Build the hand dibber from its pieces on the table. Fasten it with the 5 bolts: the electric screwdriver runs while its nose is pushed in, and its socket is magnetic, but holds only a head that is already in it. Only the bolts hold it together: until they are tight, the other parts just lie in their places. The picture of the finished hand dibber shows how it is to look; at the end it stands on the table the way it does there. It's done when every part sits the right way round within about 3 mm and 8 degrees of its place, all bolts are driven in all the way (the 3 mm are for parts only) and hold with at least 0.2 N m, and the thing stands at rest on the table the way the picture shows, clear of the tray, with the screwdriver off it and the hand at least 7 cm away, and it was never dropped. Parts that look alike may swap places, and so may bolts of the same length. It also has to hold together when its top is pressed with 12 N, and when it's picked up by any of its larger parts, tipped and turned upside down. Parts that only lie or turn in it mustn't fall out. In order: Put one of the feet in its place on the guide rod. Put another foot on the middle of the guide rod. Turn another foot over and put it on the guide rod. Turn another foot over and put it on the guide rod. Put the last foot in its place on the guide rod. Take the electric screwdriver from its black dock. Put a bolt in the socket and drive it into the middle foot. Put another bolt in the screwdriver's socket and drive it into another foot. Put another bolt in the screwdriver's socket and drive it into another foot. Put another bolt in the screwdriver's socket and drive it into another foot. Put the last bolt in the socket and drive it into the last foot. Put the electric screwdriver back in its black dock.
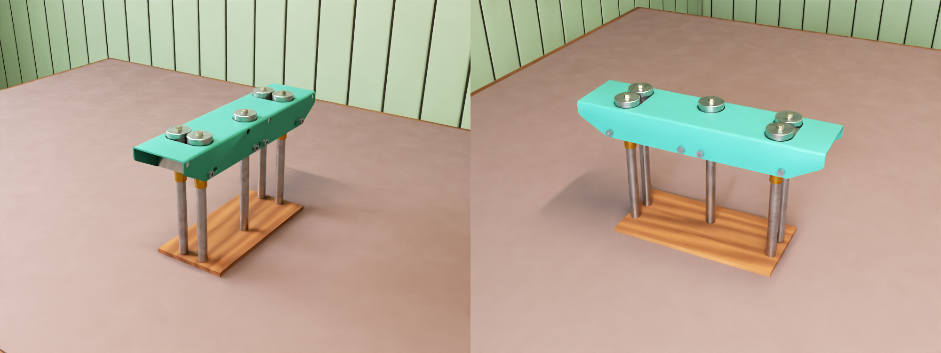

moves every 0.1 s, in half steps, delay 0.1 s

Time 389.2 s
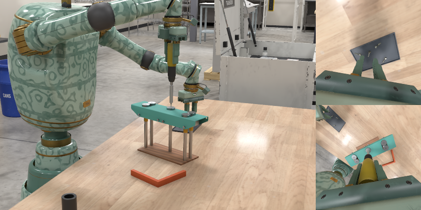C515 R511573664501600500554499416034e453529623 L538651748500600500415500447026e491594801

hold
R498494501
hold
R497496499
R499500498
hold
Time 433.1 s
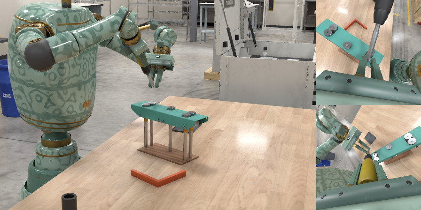C515 R484571657527571566555545429034e413554585 L496601685478580445407499537015e499594775

R499496498500500500500 L510488524
R509492496494500502500 L517492538502502495511e500490528
R525488492486500503500 L529504551508504488500
R545486489477498507500 L539524562514510482500
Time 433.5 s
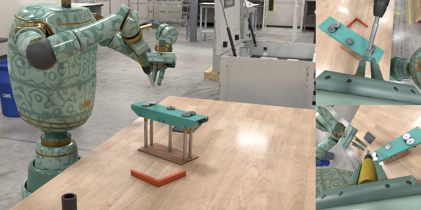C515 R485571657526572564554544429034e414553585 L498599689479581445407501537015e499592779

R565488485469498510500 L551542570519514473500
R580484486464498512500 L557556574524516469500e492500540
R585482486461498511500 L556562577527516470500
R585482486459496512500 L556564577529518469500
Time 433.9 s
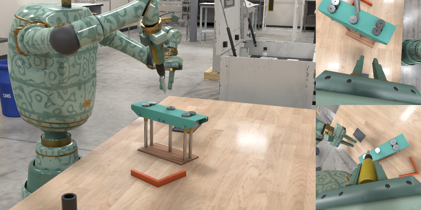C515 R501568653517588545553530420034e430543593 L511609706492592461413513548026e498590788

R585484486459496512500 L558562576530520471500
R584492484459498512500 L558560576530520473500e485512521
R581502483461498511500 L558558576532518472500
R570510486467498509500 L559558578533518474500
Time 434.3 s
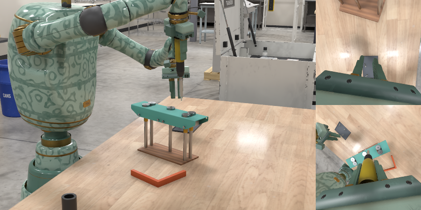C515 R517566650508598521553513416034e449532614 L522621720505598479423517562026e495592795

R549516489475498508500 L558556576534520476500
R529516493483498505500 L555556575534520478500
R511510496 L555558575534518478500e478522511
L552560572535518480500
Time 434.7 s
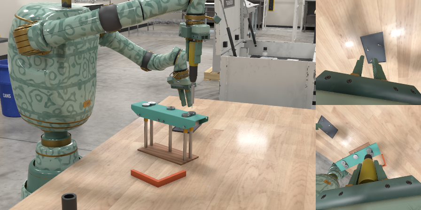C515 R529569647501600501554500416034e460531636 L537635739522597504438511577026e492595799

R497498499500500500500 L546558562530516484500
R498498501 L535552546523512487500
L520544524514506492500
L508530510
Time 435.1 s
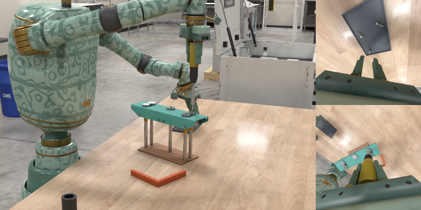C515 R529570647501600500554500416034e460532637 L546647751533592520447500585026e488599801

L501516502501500497500
L498506501
hold
hold
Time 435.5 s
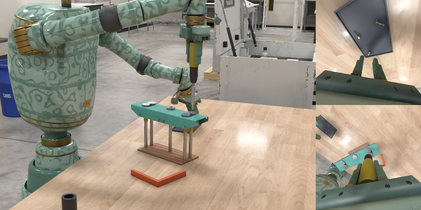C515 R529570647501600500554500416034e460532637 L546650752534591522447500585026e487600800

L499498498
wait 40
R497502499
R495506498
R495506498
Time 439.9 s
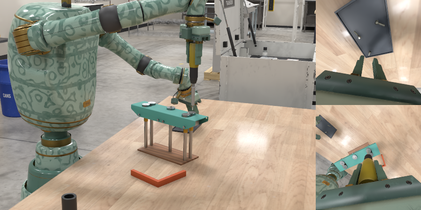C515 R529571647501600500554500416034e460532636 L546650752534591522447500585026e487600800

R495504498
R496502500
R497500499
R498500501
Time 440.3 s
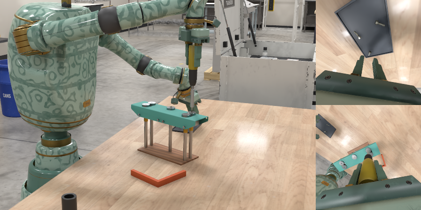C515 R528572647501600500554500416034e459533634 L546650752534591522447500585026e487600800

hold
R498498501
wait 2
R498498501
R498500501
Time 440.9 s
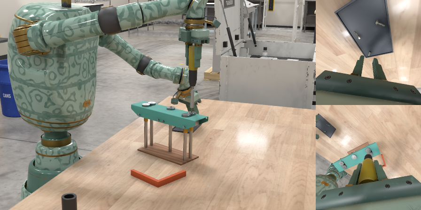C515 R528573647501600501554500416034e459533634 L546650752534591522447500585026e487600800

R498502501
R498504501
R497504499
hold
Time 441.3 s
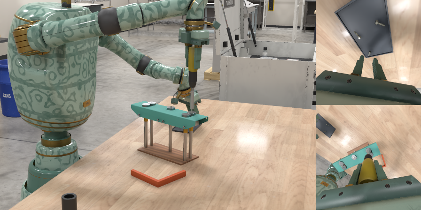C515 R528574647501600500554500416034e459533633 L546650752534591522447500585026e487600800

R498498501
hold
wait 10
R498502501
R498508501
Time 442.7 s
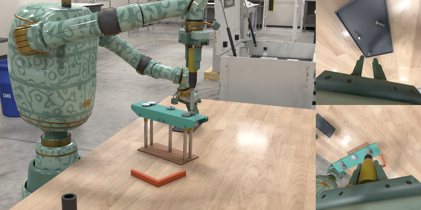C515 R528574647501600500554500416034e459534633 L546650752534591522447500585026e487600800

R498510501498502501500
R498512501
R499512498500502500500
hold
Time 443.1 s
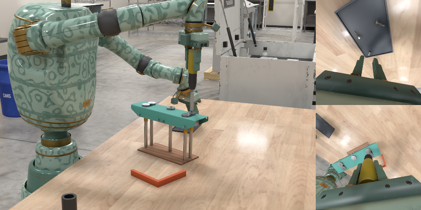C515 R528576647501600500554499416034e459535633 L546650752534591522447500585026e487600800

R499508498
R500510500500502500500
hold
R500510500500502500500
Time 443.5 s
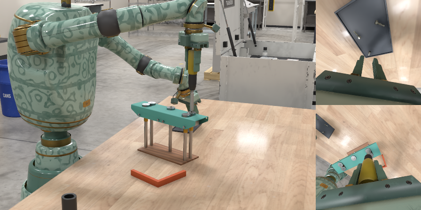C515 R528576647501600500553499415034e459535632 L546650752534591522447500585026e487600800

hold
hold
R499510498501502502500
hold
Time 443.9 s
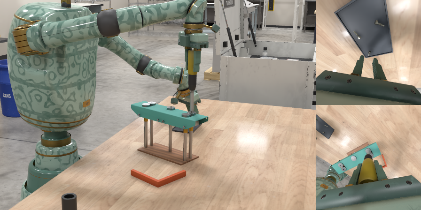C515 R528577647501600500552499415034e459535632 L546650752534591522447500585026e487600800

R500512500
R500510500500502500500
hold
hold
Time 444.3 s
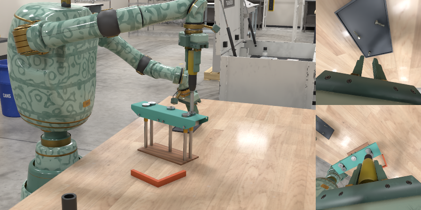C515 R528577647501600500551499414034e459535632 L546650752534591522447500585026e487600800

R499512498500502500500
hold
hold
R502510499499502503500
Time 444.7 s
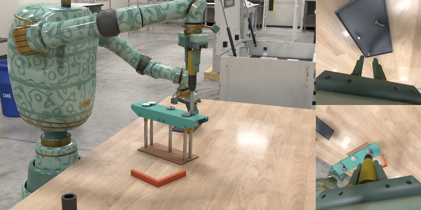C515 R528577647502600500550499413034e459535631 L546650752534591522447500585026e487600800

hold
R500512500
R499512498500502500500
hold
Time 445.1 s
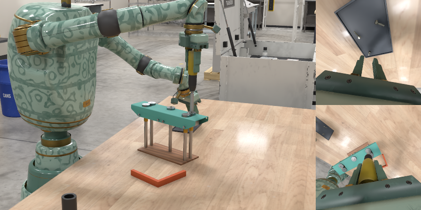C515 R528577647501600500549499413034e459535632 L546650752534591522447500585026e487600800

hold
R500510500500502500500
hold
hold
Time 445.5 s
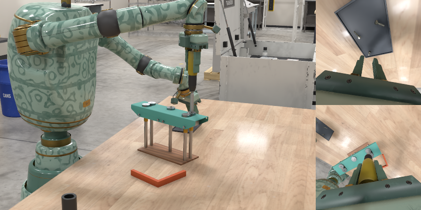C515 R528577647501600500548499413034e459535632 L546650752534591522447500585026e487600800

R501512497501502502500
hold
R500510500498502501500
hold
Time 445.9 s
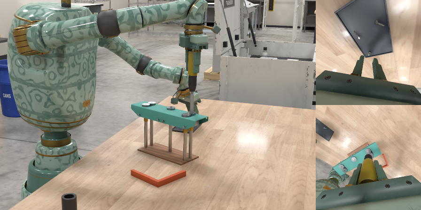C515 R528577647501600500547500412034e459535632 L546650752534591522447500585026e487600800

R499512498500502500500
hold
hold
R502510499499502503500
